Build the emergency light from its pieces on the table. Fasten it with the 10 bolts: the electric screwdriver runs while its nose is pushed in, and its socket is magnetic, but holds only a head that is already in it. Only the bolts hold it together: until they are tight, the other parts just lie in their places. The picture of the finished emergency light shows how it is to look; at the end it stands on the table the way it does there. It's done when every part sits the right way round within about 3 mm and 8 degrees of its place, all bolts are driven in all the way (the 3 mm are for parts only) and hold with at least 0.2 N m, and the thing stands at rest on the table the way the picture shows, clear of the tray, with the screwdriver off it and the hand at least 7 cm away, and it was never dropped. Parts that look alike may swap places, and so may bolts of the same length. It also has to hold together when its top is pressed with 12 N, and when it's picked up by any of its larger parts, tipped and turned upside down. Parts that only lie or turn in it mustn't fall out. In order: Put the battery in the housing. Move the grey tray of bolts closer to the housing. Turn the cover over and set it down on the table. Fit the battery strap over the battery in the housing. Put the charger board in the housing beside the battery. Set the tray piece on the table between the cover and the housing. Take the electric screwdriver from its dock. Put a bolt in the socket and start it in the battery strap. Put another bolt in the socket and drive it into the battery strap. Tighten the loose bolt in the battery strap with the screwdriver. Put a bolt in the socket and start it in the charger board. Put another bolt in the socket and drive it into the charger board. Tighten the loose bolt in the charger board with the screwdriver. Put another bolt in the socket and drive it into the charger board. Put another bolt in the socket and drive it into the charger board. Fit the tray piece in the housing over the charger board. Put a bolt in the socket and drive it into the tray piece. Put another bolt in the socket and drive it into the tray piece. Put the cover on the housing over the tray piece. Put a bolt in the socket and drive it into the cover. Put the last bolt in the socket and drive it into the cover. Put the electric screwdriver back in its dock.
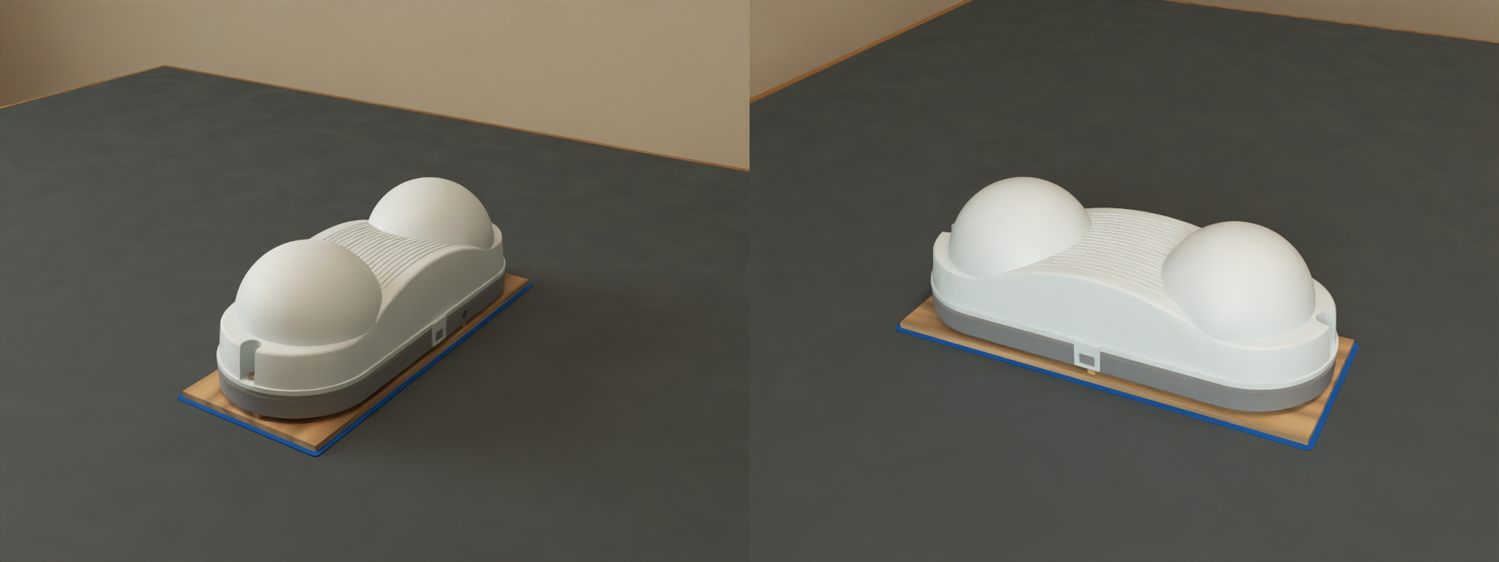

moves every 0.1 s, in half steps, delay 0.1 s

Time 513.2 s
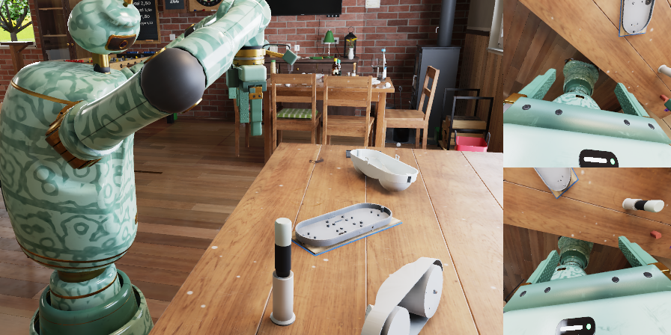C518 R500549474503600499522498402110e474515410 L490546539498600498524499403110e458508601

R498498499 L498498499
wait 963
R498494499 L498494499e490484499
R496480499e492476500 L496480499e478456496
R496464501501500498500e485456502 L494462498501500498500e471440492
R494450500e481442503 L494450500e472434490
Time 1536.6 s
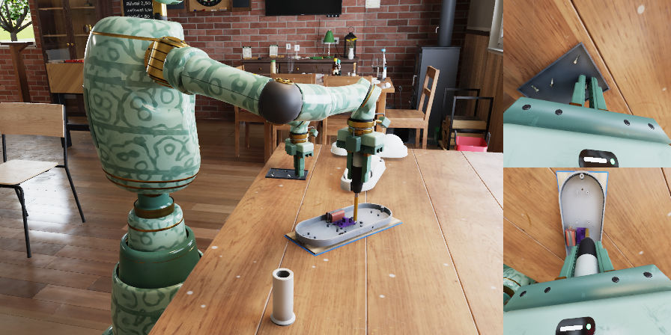C518 R569596519503600501572498431030e515534471 L541630625502600500553499415009e481552661

R496498501
R498498499
hold
hold
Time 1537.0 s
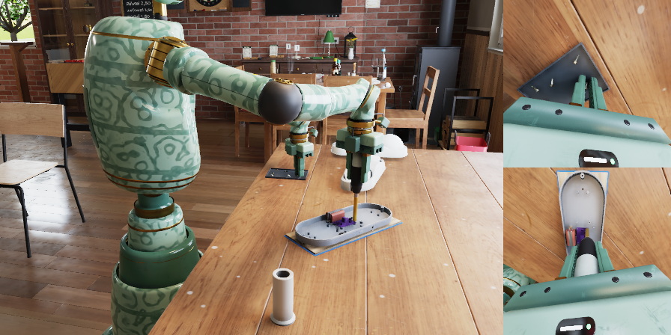C518 R569596519503600501572498431030e515534470 L541630625502600500553499415009e481552661

R500498500
hold
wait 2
R499500502
R498500501
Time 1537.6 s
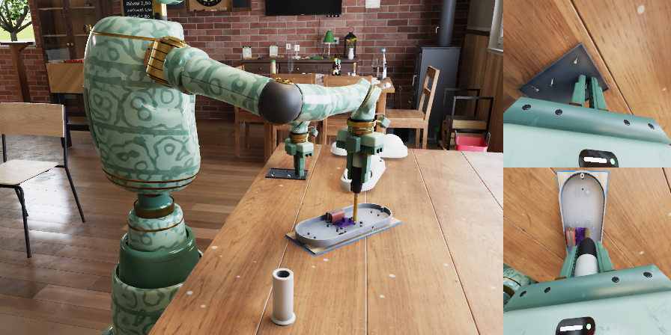C518 R569596519503600501572498431030e515534471 L541630625502600500553499415009e481552661

R498500499
hold
hold
hold
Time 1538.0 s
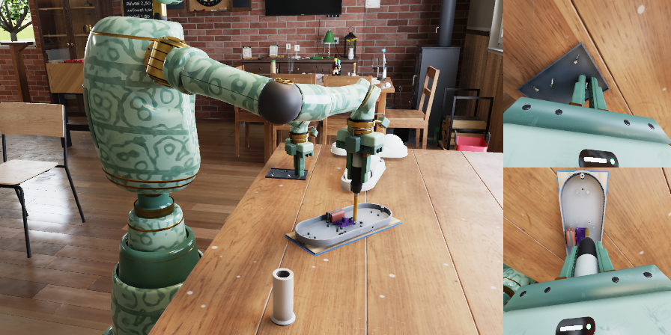C518 R569596519503600501572498431030e515534471 L541630625502600500553499415009e481552661

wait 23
R500502500
R500504500 L500500500500500500491
R500506500
R500508500 L498502499
R500508500
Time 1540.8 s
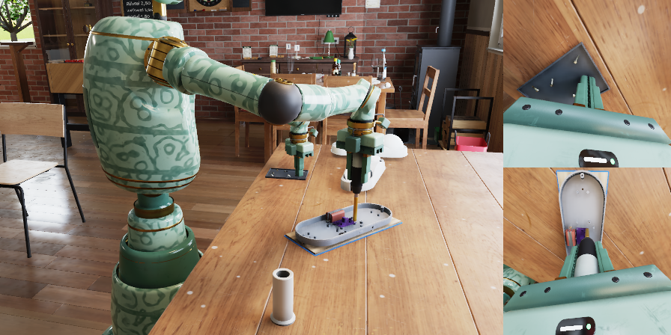C518 R569596519503600501572498431030e515535471 L541630625502600500553499415002e481552661

R500508500
R500508500
hold
hold
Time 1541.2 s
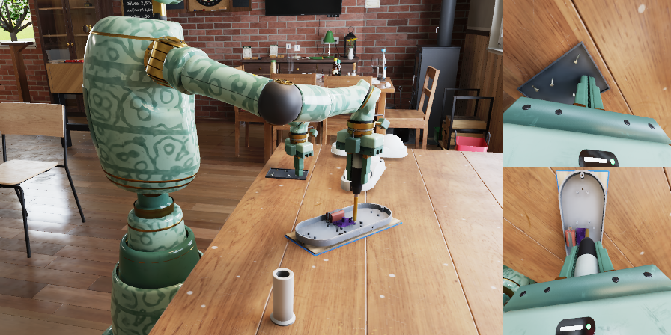C518 R569597519503600500572498431030e515535471 L541630625502600500553499415002e481552661

L500500500
R500504500 L500490500
R500500500 L500478500
L500470500
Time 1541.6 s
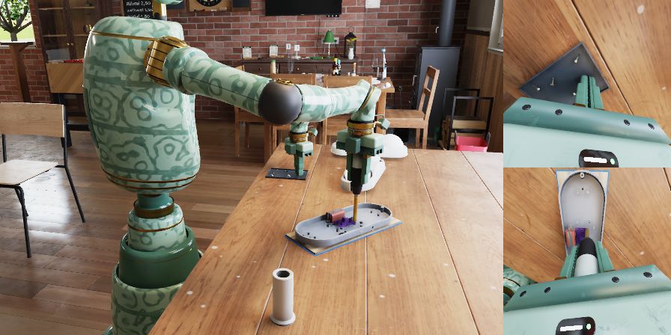C518 R569597519503600500572498431030e515535471 L541629625502600500553499415002e481552661

L500472500
L500482500e505484505
L500492500
hold
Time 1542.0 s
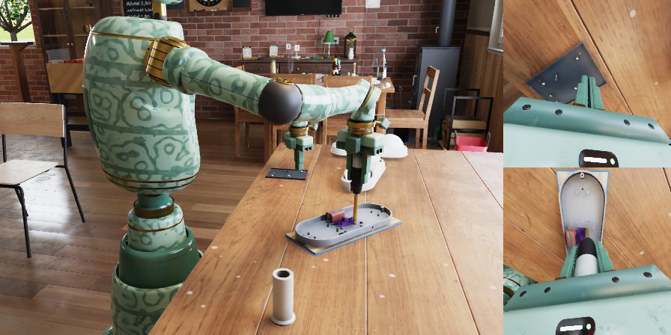C518 R569597519503600500572498431030e515535471 L541624625502600500553499415002e482548663

hold
hold
hold
hold
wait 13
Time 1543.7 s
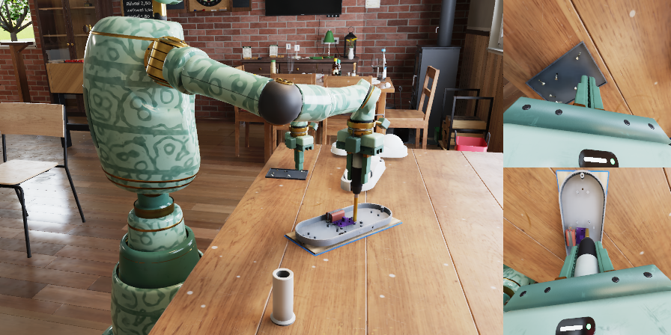C518 R569597519503600500572498431030e515535471 L541624625502600500553499415002e482548663

hold
hold
hold
R498494499
R498482499
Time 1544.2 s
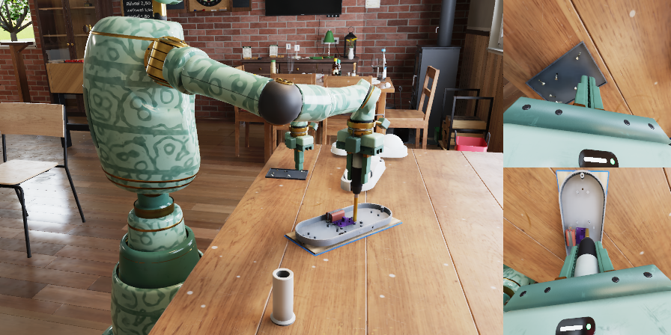C518 R569597519503600500572498431030e515535471 L541624625502600500553499415002e482548663

R500482500
hold
hold
hold
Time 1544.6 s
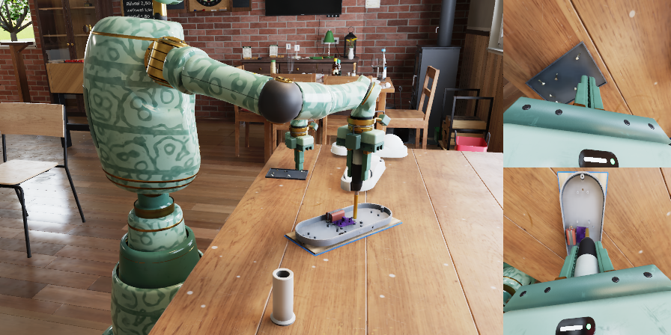C518 R569594519503600501572498431030e515534471 L541624625502600500553499415002e482548663

hold
R498496499
hold
hold
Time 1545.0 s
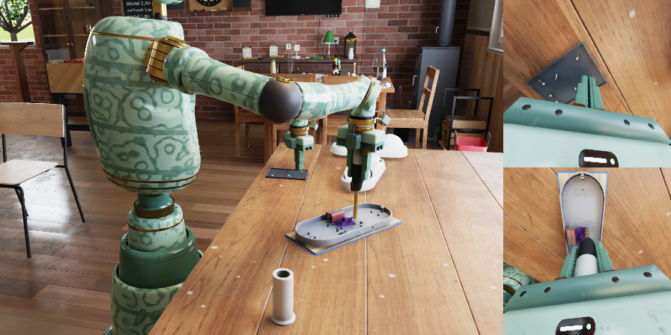C518 R569594519503600501572498431030e515534470 L541624625502600500553499415002e482548663

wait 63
R498496499
R498492501 L500498494498496501500
R497486503502500499500 L499496483493490504500
R493482510505496497500 L497494472488484507500
R486480521509490496500e495490488 L498494462483478510500
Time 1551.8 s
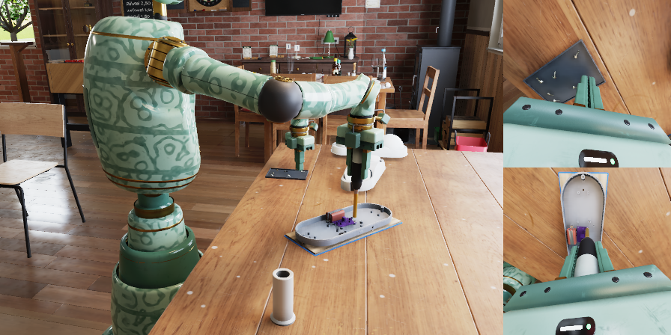C518 R569593519504600501572498431030e515533470 L541624624500600497556498417002e482548662

R476482533514486496500 L498492456480474511500
R471486538518484495500 L500490454480474511500
R468486541521480493500 L501488452480472511500
R468486541521480493500 L501490452480472513500
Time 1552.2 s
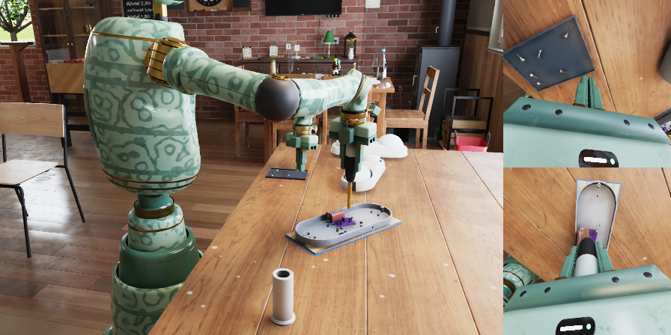C518 R565590525507599511579502438030e513532467 L541622615494598484570492429002e484549659

R467484543521480493500 L501490452478472512500
R467484543521480493500 L501490452478472511500
R465484542521480493500 L502488455480474511500
R466484540521480493500 L502488455480474511500
